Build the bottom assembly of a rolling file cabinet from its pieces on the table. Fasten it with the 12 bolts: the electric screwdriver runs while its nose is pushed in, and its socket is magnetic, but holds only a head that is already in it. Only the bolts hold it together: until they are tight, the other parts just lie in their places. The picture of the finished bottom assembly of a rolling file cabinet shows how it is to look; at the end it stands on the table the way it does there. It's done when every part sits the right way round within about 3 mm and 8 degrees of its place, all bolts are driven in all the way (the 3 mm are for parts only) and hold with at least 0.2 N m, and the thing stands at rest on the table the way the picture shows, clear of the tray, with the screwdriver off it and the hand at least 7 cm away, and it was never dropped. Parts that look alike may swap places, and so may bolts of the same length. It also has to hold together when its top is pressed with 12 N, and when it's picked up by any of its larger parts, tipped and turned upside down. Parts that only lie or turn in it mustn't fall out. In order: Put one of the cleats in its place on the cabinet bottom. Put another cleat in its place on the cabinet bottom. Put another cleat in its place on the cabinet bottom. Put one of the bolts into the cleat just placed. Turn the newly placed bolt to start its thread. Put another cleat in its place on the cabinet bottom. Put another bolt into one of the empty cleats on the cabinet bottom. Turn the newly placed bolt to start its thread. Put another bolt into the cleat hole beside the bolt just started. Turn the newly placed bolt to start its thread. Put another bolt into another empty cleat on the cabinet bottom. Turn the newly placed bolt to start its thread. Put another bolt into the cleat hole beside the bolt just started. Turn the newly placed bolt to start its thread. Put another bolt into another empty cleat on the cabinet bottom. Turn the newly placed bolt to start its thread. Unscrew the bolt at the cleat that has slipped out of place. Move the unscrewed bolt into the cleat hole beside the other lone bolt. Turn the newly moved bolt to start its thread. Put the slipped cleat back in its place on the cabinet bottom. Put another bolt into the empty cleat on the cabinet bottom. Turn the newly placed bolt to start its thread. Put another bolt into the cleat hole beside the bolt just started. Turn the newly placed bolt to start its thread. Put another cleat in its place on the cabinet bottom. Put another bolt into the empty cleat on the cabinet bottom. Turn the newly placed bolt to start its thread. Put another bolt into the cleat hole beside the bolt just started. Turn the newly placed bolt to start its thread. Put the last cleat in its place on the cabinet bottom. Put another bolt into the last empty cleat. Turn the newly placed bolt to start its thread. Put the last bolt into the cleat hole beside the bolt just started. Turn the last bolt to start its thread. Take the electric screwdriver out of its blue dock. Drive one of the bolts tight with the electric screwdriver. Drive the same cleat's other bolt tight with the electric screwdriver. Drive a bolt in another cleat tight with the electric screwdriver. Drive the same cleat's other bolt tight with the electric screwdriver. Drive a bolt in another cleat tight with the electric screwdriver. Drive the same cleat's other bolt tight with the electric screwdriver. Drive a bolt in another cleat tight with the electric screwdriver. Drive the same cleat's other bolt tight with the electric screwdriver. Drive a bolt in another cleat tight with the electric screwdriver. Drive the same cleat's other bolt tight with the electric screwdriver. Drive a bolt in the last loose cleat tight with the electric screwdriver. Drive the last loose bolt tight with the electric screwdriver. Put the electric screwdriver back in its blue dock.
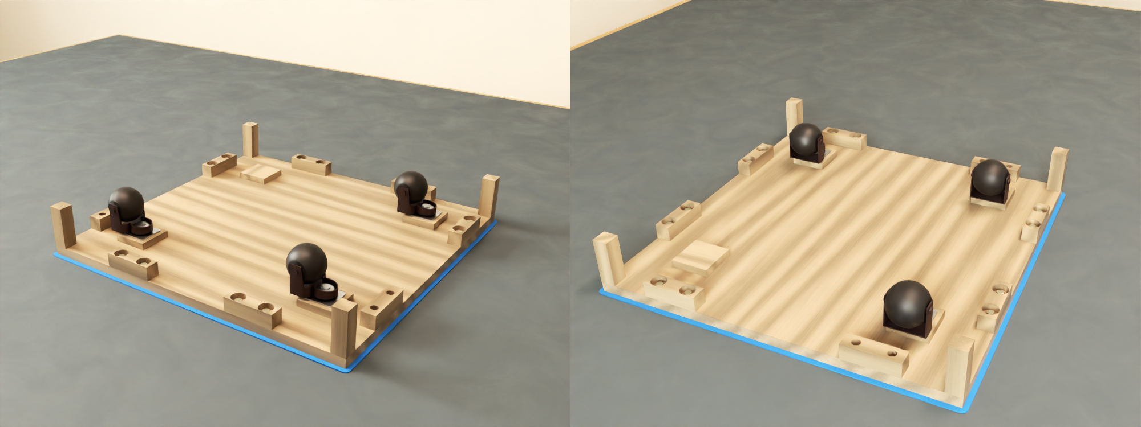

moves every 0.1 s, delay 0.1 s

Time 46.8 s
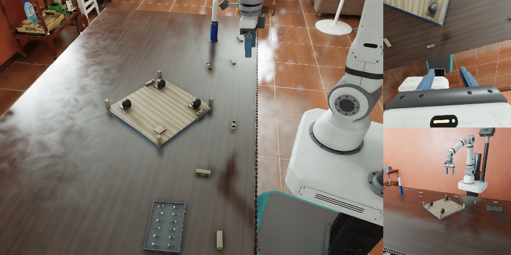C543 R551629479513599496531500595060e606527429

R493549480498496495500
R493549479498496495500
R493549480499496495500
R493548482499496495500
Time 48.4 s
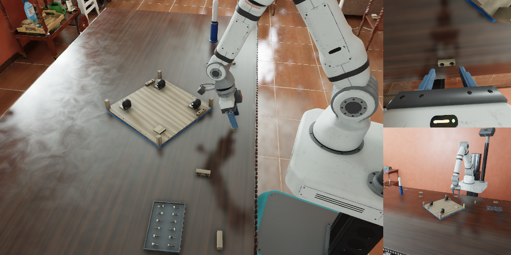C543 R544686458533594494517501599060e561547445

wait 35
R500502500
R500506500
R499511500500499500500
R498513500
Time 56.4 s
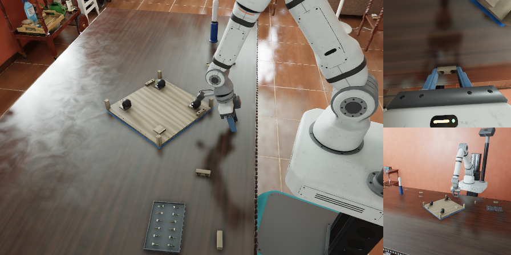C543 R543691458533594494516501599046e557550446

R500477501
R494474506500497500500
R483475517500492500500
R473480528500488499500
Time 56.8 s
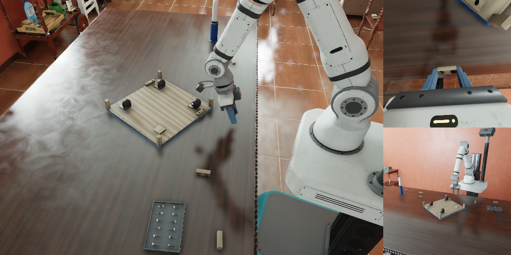C543 R542682460533594495513501599046e563546444

R467484534500485499500
R465487537500483500500
R463489539500482500500
R462491540501482500500
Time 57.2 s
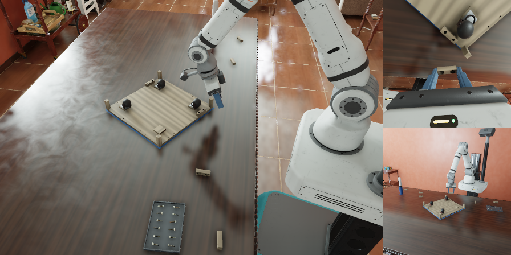C543 R525674477534594503487501599046e560549448

R462492539501483500500
R462492538501483501500
R462492538500482501500
R461492538500482500500
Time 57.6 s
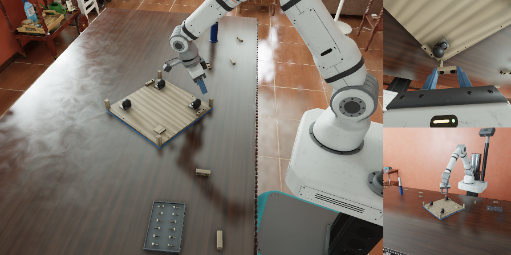C543 R509671494532594512462501592046e553556453

R462493539501482500500
R463494538501483501500
R465494536500483501500
R467496533500485501500
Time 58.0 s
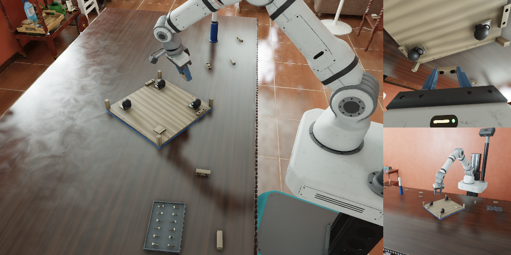C543 R495668509528594519442501582046e548564458

R471499529501487500500
R476502524501489500500
R482506518500491501500
R488509511500494501500
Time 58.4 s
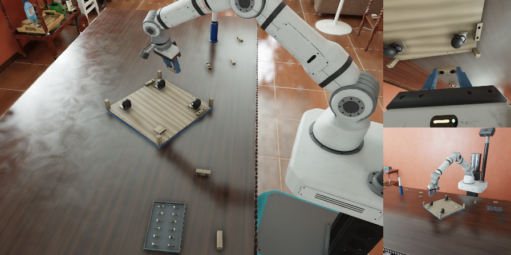C543 R483668520524594524428501569046e542574463

R494510505
R498507501
R500503500
hold
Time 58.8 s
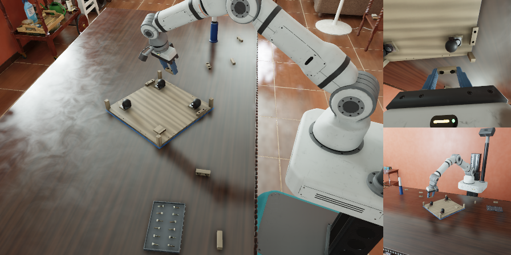C543 R480672522523594525425501567046e540579464

hold
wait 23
R500501500
R500504500
R501508500
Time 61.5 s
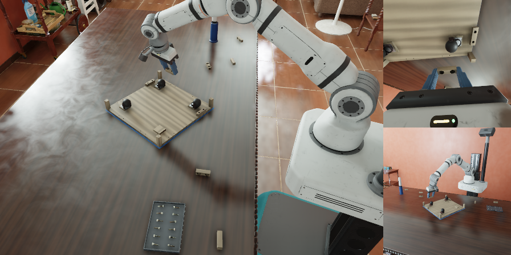C543 R480673522523594525426500567046e540579465

R501514500
R501518500
R501519500
R501516500
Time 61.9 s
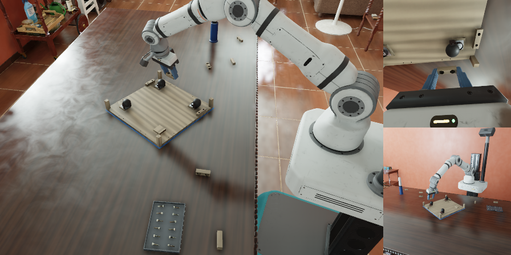C543 R481680522523594525426501567046e539582465

R500511500
R500508500
R500504500
hold
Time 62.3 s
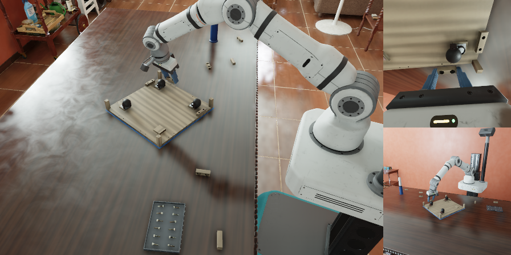C543 R481683522523594525426501567046e538584466

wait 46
R501500500
R501502500
R502504501
R502504501
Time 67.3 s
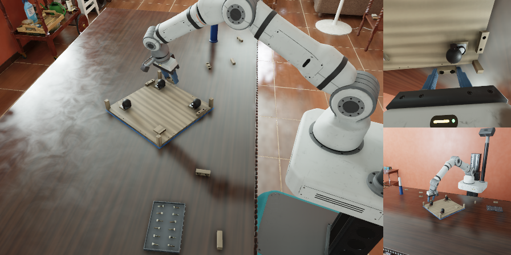C543 R481684522523594525426500567046e538584466

R502504501
R501504501
R501504502500500499500
R502504501
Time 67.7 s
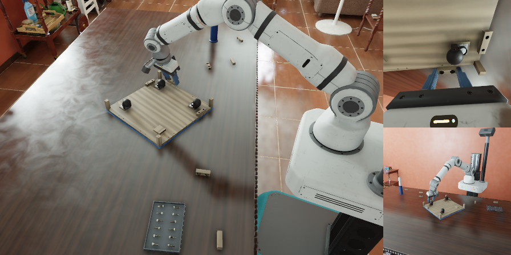C543 R482686523523594525426500567046e538585466

R502505500
R501505500
R501504501
R500504501
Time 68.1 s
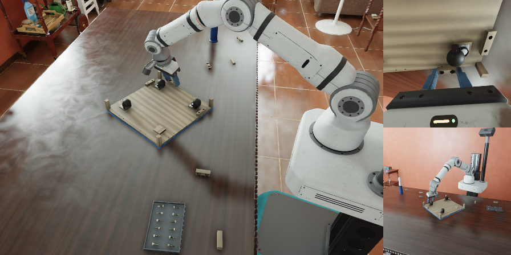C543 R482688523524594525426501567046e537586467

R500503500
R500503500
hold
R501501500
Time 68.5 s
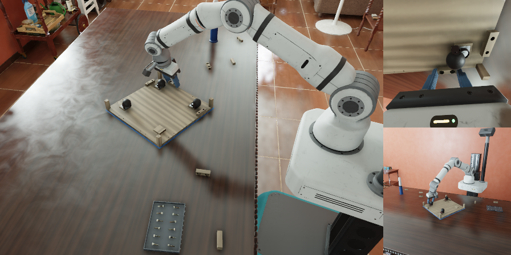C543 R482689524524594525426501567046e537587467

hold
hold
R500501500
hold
R500500500
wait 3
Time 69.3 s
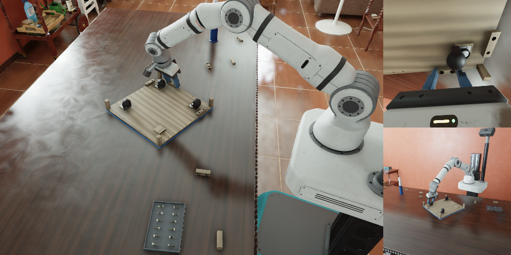C543 R482690524524594525426501567046e537587467

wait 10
R500500500500500500514
R500500500500500500510
hold
hold
hold
hold
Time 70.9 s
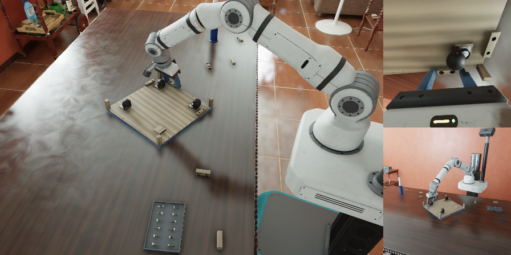C543 R482690524524594525426501567057e537587467

hold
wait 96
R500497499
R499492499
R502487501500501501500
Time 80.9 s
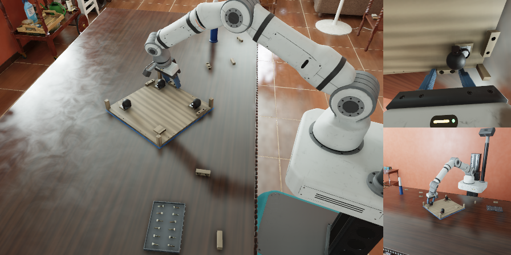C543 R482688523524594525426501567056e537587467

R509487508499504502500
R517489517497508503504
R523493525495512504500
R529496531495514506500
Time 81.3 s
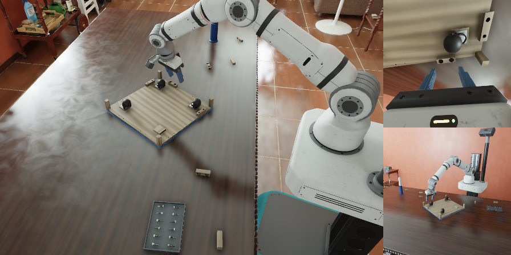C543 R488684530522596519433501574060e542583472

R534498535495515507500
R537498536495516507500
R536498537495516508500
R535498536496516508500
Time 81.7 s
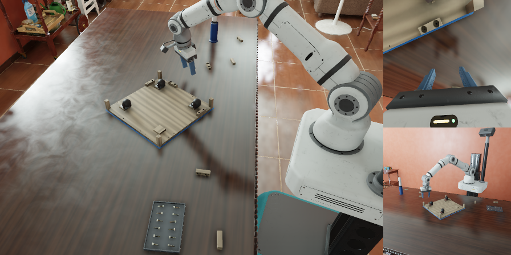C543 R503683545514599507452501588060e553581483

R534498535497515508500
R532500533498514507500
R528501530498512506500
R523503525498510505500
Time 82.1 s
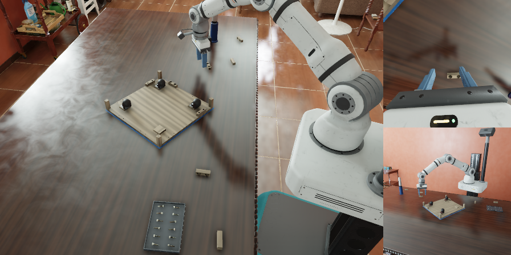C543 R517683559505600501471500596060e563581492

R518504520499508504500
R512506514500506503500
R506508507
R502508502500501501500
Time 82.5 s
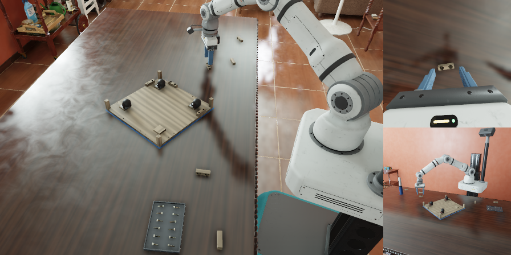C543 R522686565500600500480500598060e567584496

hold
hold
hold
hold
hold
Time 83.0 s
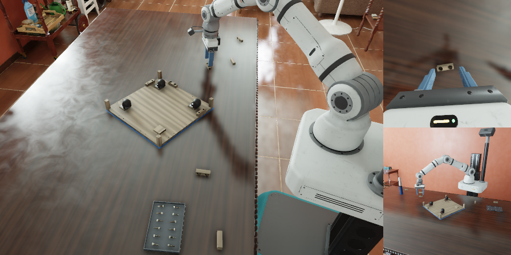C543 R523687565499600500480500598060e567584496

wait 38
R500501499500499500500
R500504498500497500500
R500508497500495500500
R500512497500494500500
R500513498500496500500
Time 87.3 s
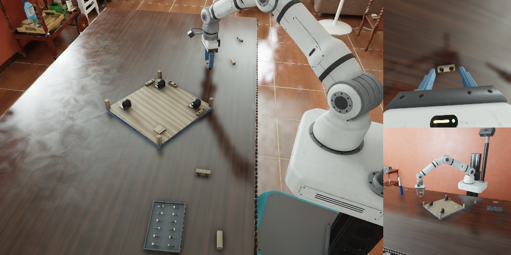C543 R523689565500600500475500597060e567584496

R499511500
R499507501
hold
hold
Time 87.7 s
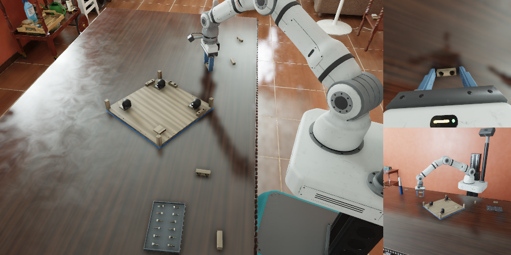C543 R522693565500600500473500596060e566587497

R501499500500500500493
hold
hold
hold
R500500500500500500493
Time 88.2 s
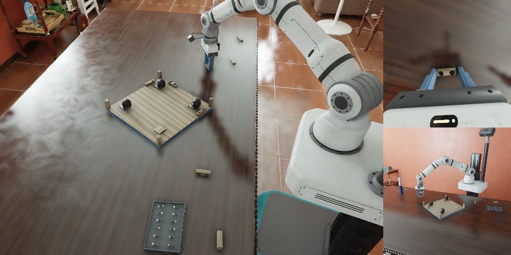C543 R522693565500600500473500596053e566587497

hold
R500500500500500500493
hold
hold
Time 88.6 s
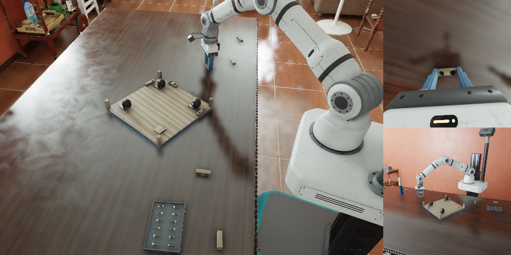C543 R522693565500600500473500596046e566587497

R500500500500500500504
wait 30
R500499500
R500495500
R500490500
R500482500
R500475500
